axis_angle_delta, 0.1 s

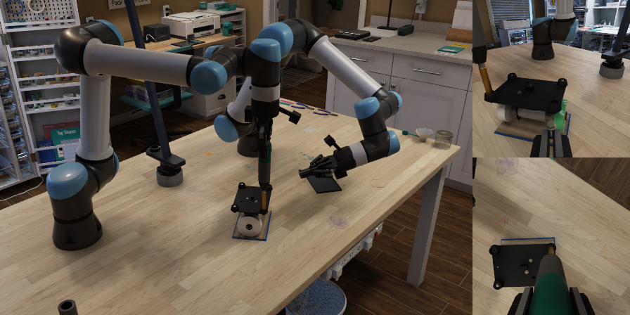R 505 -38 311, 0 0 -100, 53 -85 0, 35. L 515 162 157, -63 -70 -33, -74 67 -1, 3. Camera 1244 -912 855, -62 64 -45, 72 69 -2

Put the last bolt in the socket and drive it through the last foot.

right position: 0.0 0.0 -0.1; rotation: 0.13 -0.98 -0.14 0.2; gripper: 2.5
left position: 0.0 0.0 0.0; gripper: 0.0
